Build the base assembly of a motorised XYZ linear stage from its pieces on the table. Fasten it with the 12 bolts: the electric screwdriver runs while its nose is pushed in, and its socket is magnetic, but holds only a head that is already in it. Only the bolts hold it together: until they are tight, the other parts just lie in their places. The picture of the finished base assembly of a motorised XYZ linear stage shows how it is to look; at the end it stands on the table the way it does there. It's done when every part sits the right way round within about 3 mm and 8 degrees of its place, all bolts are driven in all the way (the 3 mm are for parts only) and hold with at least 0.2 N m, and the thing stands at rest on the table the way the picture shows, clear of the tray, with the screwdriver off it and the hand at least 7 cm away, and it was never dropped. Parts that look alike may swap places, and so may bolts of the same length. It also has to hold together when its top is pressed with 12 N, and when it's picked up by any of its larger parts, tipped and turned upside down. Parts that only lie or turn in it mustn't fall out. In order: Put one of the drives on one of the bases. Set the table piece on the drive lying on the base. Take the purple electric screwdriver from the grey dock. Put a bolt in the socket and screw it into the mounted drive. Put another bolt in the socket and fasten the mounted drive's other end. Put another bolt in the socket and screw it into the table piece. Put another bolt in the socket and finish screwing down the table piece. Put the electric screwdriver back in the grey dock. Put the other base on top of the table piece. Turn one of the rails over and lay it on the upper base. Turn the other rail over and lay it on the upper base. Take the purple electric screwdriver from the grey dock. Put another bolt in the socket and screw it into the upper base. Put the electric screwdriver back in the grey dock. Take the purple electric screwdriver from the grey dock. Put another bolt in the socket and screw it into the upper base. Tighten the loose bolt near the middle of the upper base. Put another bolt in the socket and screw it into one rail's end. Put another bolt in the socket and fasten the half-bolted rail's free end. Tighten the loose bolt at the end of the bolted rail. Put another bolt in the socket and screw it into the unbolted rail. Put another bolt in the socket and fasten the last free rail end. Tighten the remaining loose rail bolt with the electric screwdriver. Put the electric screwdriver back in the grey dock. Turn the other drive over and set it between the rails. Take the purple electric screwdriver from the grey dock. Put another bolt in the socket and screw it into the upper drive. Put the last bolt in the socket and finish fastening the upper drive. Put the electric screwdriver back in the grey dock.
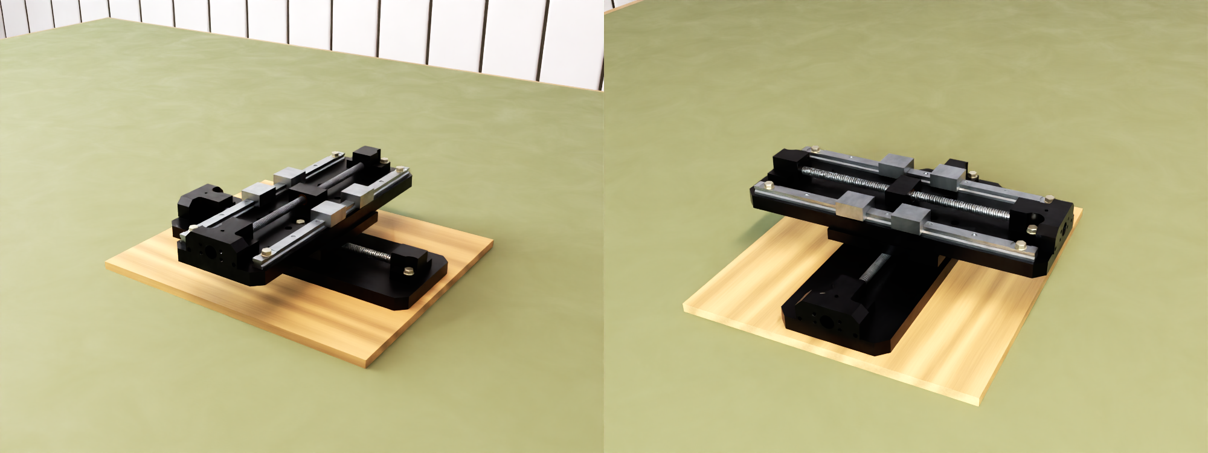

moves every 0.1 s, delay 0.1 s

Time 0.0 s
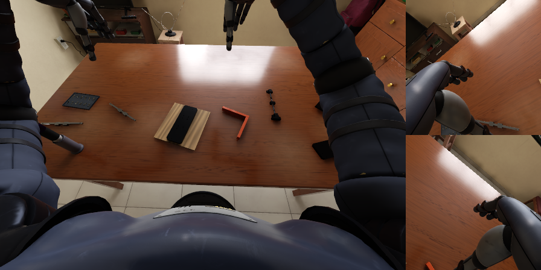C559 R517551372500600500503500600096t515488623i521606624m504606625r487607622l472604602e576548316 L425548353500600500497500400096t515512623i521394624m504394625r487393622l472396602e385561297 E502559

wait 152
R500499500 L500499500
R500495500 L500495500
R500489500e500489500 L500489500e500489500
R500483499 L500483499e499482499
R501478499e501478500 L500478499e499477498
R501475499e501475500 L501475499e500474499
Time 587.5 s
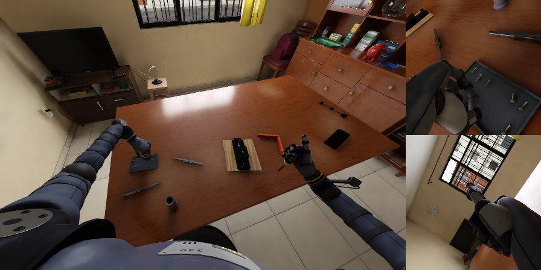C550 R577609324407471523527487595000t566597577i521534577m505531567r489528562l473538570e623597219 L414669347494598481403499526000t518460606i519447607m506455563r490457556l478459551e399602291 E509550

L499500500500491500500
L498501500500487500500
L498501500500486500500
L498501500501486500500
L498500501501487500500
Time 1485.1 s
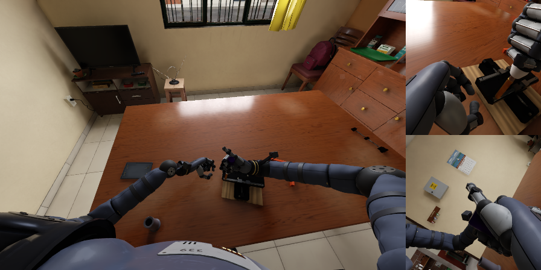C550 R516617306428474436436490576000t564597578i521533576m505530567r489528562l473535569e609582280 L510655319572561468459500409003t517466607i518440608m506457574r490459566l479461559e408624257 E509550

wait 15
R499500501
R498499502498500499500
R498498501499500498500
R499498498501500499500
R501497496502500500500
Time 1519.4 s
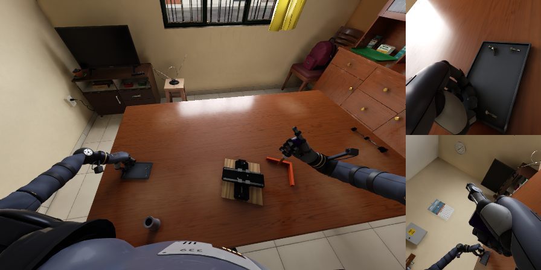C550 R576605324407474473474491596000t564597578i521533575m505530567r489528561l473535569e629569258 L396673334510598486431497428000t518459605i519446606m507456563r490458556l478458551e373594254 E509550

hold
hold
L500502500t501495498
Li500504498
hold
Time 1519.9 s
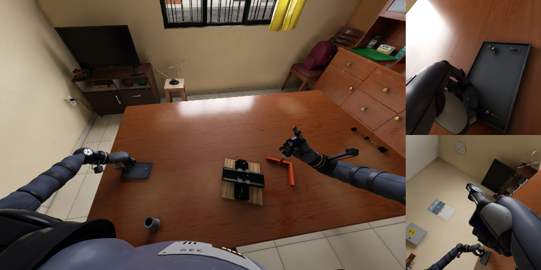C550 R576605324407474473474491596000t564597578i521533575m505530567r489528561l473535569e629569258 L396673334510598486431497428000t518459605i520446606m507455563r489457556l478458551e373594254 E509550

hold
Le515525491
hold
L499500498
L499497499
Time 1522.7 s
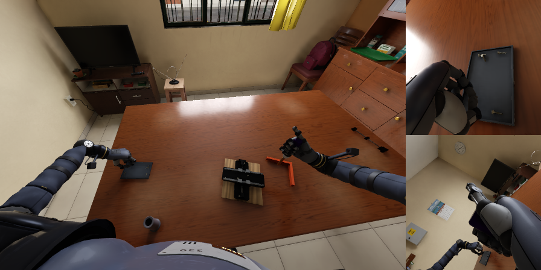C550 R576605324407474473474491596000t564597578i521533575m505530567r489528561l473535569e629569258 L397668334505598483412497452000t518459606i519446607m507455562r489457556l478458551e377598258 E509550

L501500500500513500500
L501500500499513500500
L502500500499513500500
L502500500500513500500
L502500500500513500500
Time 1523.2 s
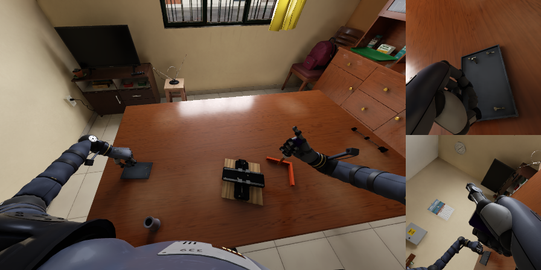C550 R576605324407474473474491596000t564597578i521533575m505530567r489528561l473535569e629569257 L398668334501598482403497475000t518459606i519446607m507455562r489457556l478458551e380599265 E509550

L502500500500513500500
L502500500500513500500
L502500500500513500500
L501500500499513500500
L502500499499513500500
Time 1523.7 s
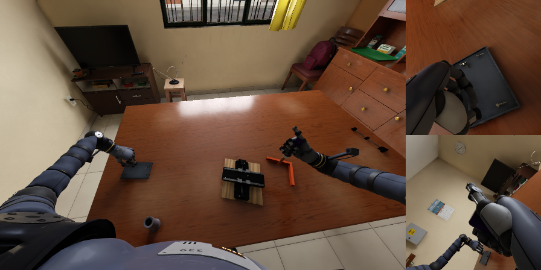C550 R576605324407474473474491596000t564597578i521533575m505530567r489528561l473535569e629569257 L398668334497598482400497496000t518459606i519446607m507455562r489457556l478458551e382599271 E509550

L502500499500513499500
L502499500500513500500
L502499500500512500500
L502500500500512500500
L502500500499513500500
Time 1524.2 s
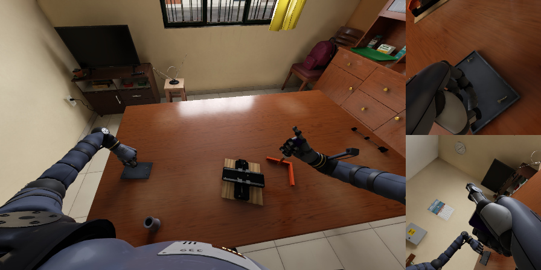C550 R576605324407474473474491596000t564597578i521533575m505530567r489528561l473535569e629569257 L399668334494598483403497522000t518459606i519446607m507455562r489457556l478458551e385599277 E509550

L502500500499513500500
L502500500500513500500
L502501499500513500500
L502503500500511500500
L501506500500508500500
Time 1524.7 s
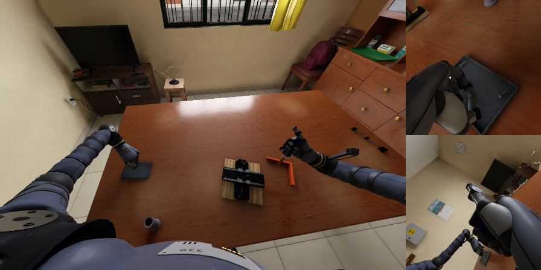C550 R576605324407474473474491596000t564597578i521533575m505530567r489528561l473535569e629569258 L400669334490598485411498545000t518459606i519446607m507455562r489457556l478458551e388599282 E509550

L500504500500504500500
hold
hold
L500500500500500500500
L500500500
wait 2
L500501499
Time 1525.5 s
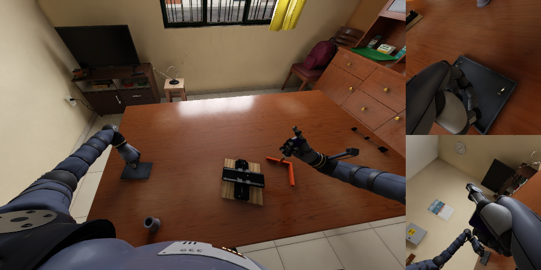C550 R576605324407474473474491596000t564597578i521533575m505530567r489528561l473535569e629569257 L401670334489598485413498550000t518459606i519446607m507455562r489457556l478458551e390600283 E509550

L500503500
L500505500
L500505500
L500504500t501495498
hold
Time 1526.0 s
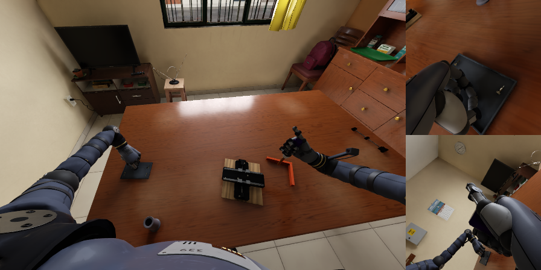C550 R576605324407474473474491596000t564597578i521533575m505530567r489528561l473535569e629569257 L400672334489598485413498550000t518459606i519446607m507455562r489457556l478458551e391600284 E509550

Lt500498499i500503499
Lt500500499i500501500
Lt500502500i500498500
Lt500503500i500497500
hold
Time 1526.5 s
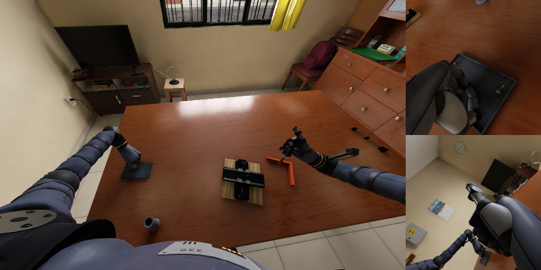C550 R576605324407474473474491596000t564597578i521533575m505530567r489528561l473535569e629569257 L401672334489598485413498550000t518460606i519446607m507455562r489457556l478458551e391600284 E509550

Lt500502500i500498500m500501505r500500503l500501504
Lt500504500i499496500m500502507r500501504l500501503
Lm500501508r500502507l501502506
Lt500503501m500500506r500501504l501501503
Lm500500505r500499503l500500503
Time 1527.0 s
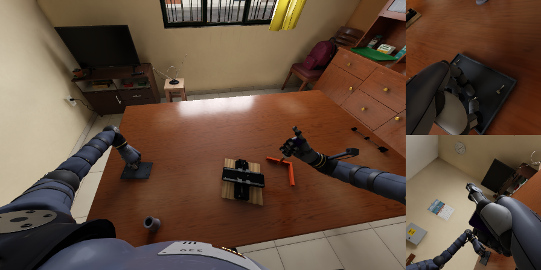C550 R576605324407474473474491596000t564597578i521533575m505530567r489528561l473535569e629569257 L400672334489598485413498550002t518465606i518440608m507457570r490459562l478460556e391600284 E509550

Lm500500502r500500502l500500502
Lm499500502
L500497500
L500491501r500500501l501500501
L502487503r500500501
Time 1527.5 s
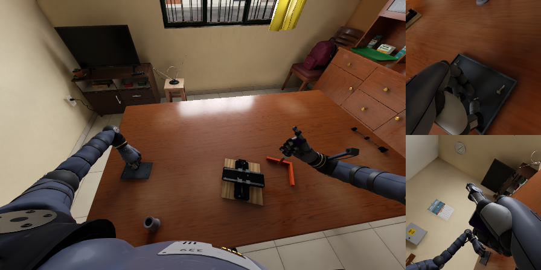C550 R576605324407474473474491596000t564597578i521533575m505530567r489528561l473535569e629569257 L401672334489598485413498550003t518466607i518440608m506457574r490459564l478461558e391600284 E509550

L505484505
L505485506r500501501
L503490505
L501495502
hold
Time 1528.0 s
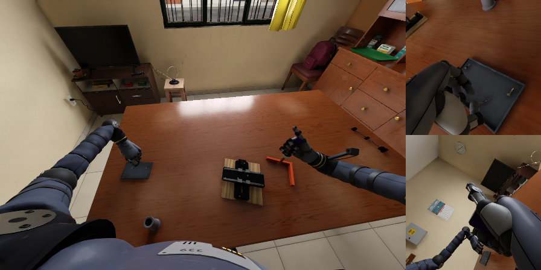C550 R576605324407474473474491596000t564597578i521533575m505530567r489528561l473535569e629569258 L402665337489598485413498550003t518466607i518440608m506457574r490460566l479460559e390599285 E509550

hold
hold
hold
hold
hold
L500500500
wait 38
L503499495500492500500
L506498489500480500500
L508498485500473500500
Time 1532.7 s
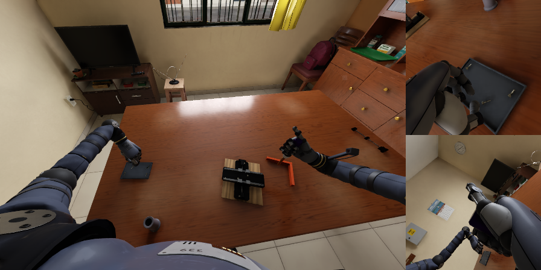C550 R576605324407474473474491596000t564597578i521533575m505530567r489528561l473535569e629569257 L403665336489598485411498546003t518466607i518440608m506457574r490460566l479460559e389599283 E509550

L509497484500472499500e479498464
L508497485500472499500
L507498486500471499500
L506499487500471499500
L505499489501472500500
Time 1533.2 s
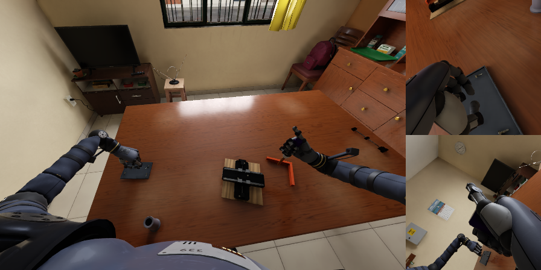C550 R576605324407474473474491596000t564597578i521533575m505530567r489528561l473535569e629569258 L408663329499598481400498496003t518466607i518440608m506457574r490460566l479460559e379598265 E509550

L505499490501472500500
L504499490500472499500
L503499491500472499500
L501499493500472500500
L500499494500472500500
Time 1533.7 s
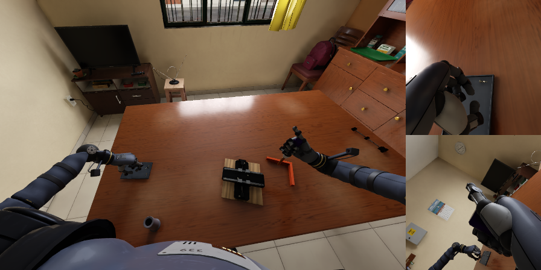C550 R576605324407474473474491596000t564597578i521533575m505530567r489528561l473535569e629569258 L411663323509598483415498447003t518466607i518440608m506457574r490460566l479460559e373594246 E509550

L500500495501472500500
L499501496501472500500
L498500497500471499500
L497500499500471499500e511510475
L496501501500472500500
